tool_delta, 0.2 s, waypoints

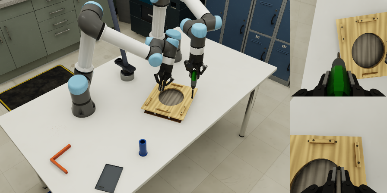R 69 1061 1322, -24 87 -42, -91 -6 40, 6. L 252 937 1273, 0 100 -3, -85 1 52, 30. Camera 1202, -2 65 76, 100 3 0

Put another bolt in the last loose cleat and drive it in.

R462481479500500500494 L449493488499498500488
